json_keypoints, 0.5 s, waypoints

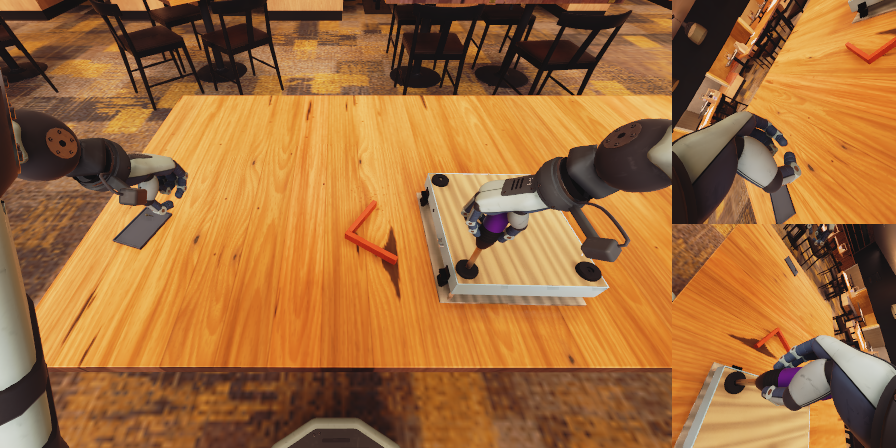R 417 -237 194, 8 -15 -99, 50 86 -9, 24, tips 12 17 104, 17 52 105, 4 54 105, -11 48 102. L 472 267 203, 0 0 -100, -97 26 0, 4, tips 14 -27 90, 15 -52 91, 6 -36 62, -8 -34 55. Base. Head 0 50. Camera 129 0 557, 64 0 -77, 0 -100 0
{"right": {"points": [407.2, -219.3, 312.3, 406.2, -255.8, 196.0, 427.8, -218.2, 192.1], "thumb": [12.4, 16.8, 104.5], "index": [17.3, 51.6, 104.9], "middle": [3.9, 54.3, 104.6], "ring": [-10.9, 48.4, 102.2]}, "left": {"points": [472.0, 267.5, 322.7, 460.4, 270.6, 202.7, 483.6, 264.4, 202.7], "thumb": [14.4, -27.4, 90.2], "index": [15.2, -51.6, 91.3], "middle": [5.7, -36.3, 62.5], "ring": [-8.1, -34.0, 55.0]}, "base": [0.0, 0.0, 0.000], "head": [-0.001, 0.872]}

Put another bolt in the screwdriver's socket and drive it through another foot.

{"right": {"points": [407.9, -220.2, 301.3, 410.1, -250.2, 184.3, 424.2, -225.7, 181.7], "thumb": [14.8, 55.7, 88.5], "index": [17.1, 35.5, 98.7], "middle": [4.5, 37.4, 96.7], "ring": [-10.9, 46.4, 102.2]}, "left": {"points": [472.5, 267.2, 322.7, 460.9, 270.3, 202.7, 483.9, 264.2, 202.6], "thumb": [14.5, -27.2, 90.2], "middle": [5.7, -36.3, 62.6], "ring": [-8.1, -34.0, 55.1]}, "base": [0.2, -0.1, 0.000]}
